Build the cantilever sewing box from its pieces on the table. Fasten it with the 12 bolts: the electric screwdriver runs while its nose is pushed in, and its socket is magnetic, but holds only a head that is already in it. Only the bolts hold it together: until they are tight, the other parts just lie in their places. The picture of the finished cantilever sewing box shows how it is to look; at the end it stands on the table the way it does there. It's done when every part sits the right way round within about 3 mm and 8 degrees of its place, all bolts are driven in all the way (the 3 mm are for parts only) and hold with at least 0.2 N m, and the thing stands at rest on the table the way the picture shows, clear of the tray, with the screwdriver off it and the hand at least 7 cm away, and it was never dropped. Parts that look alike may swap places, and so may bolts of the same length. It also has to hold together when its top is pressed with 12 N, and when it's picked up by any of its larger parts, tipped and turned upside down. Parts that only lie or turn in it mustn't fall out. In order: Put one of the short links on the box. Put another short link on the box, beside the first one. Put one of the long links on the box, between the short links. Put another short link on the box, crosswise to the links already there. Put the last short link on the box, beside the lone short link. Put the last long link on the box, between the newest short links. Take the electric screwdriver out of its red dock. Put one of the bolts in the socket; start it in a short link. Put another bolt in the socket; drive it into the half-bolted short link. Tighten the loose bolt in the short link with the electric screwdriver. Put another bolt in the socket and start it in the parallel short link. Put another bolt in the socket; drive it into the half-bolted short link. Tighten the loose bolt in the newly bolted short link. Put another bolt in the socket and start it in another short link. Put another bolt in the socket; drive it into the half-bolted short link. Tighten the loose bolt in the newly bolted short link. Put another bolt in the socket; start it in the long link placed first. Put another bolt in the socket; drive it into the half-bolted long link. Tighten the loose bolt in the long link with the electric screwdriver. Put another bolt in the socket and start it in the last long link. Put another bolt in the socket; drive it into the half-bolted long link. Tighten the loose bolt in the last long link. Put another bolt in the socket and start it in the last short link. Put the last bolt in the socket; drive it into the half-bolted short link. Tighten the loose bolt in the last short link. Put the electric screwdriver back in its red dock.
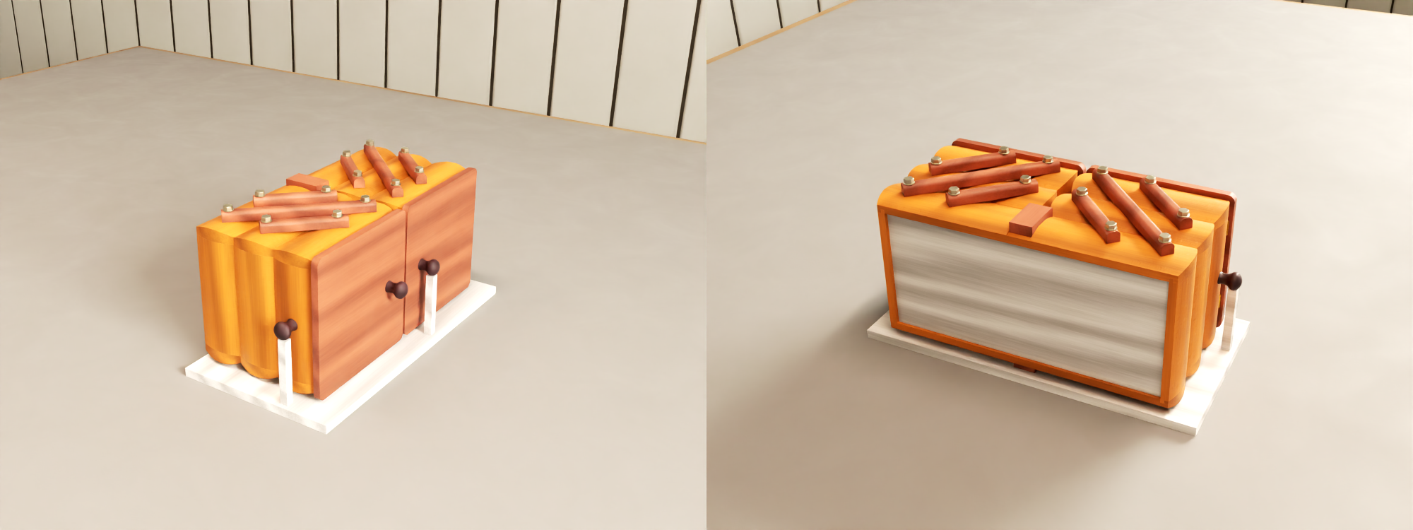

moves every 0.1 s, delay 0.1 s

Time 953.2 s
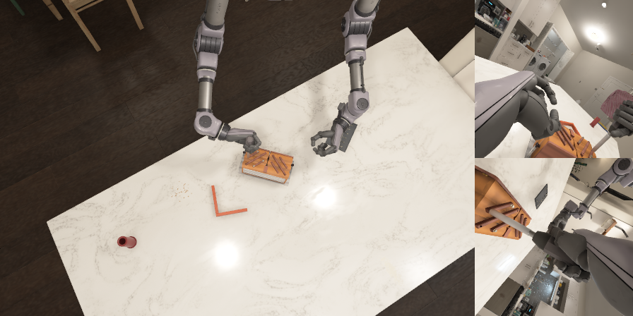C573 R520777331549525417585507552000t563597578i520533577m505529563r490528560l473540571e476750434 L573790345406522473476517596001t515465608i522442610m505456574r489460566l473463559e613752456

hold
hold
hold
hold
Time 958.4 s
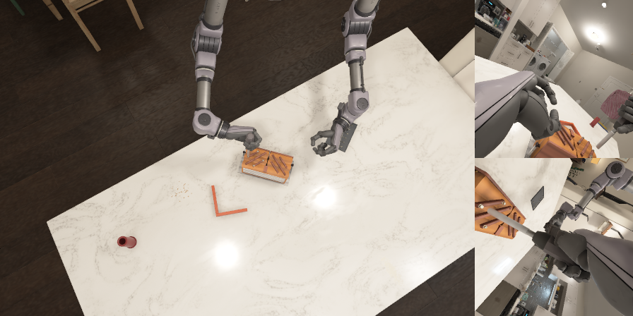C573 R520771332552525419583507556000t563597578i520533577m505529563r490528560l473540571e475749434 L573790345406522473476517596001t515465608i522442610m505456574r489460566l473463559e613752456

R500500500
hold
hold
R500499500500500500500
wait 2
R502500501
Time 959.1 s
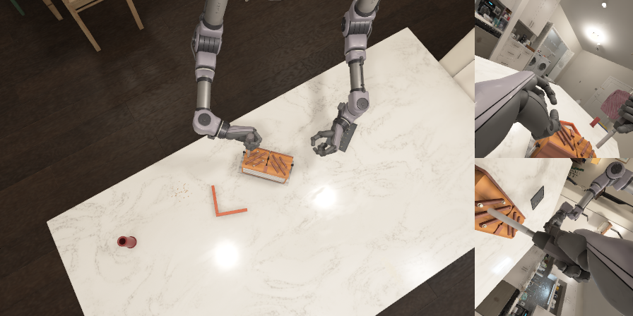C573 R521771332553525419583507556000t563597578i520533577m505529563r490528560l473540571e475749434 L573790345406522473476517596001t515465608i522442610m505456574r489460566l473463559e613752456

R506501503
R513501507
R518501509
R519502510
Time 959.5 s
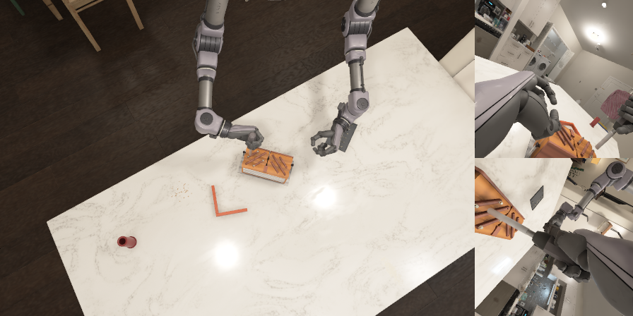C573 R524772334553525419583507556000t563597578i520533577m505529563r490528560l473540571e478750437 L573790345406522473476517596001t515465608i522442610m505456574r489460566l473463559e613752456

R515504509
R510504507
R505503503
hold
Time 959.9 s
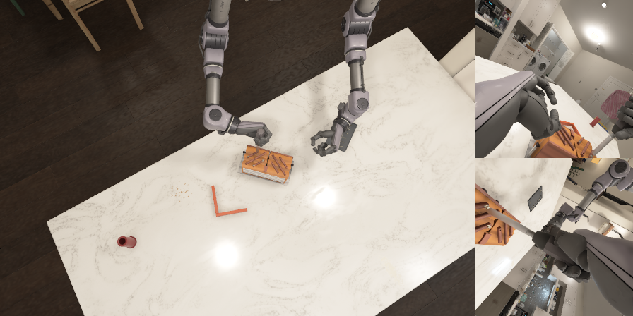C573 R530773337552524418583507555000t563597578i520533577m505529563r490528560l473540571e482751439 L573790346406522473476517596001t515465608i522442610m505456574r489460566l473463559e613752456

hold
hold
hold
hold
hold
hold
R500500500
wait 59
R498502501
